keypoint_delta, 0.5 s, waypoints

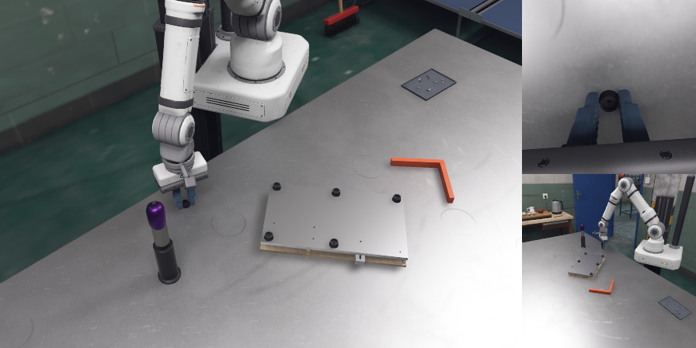R -174 877 788, 0 100 0, -89 0 -46, 19. Base. Camera 1651, 0 71 71, 100 0 0

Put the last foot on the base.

R503492499495500498505500502 B501500500
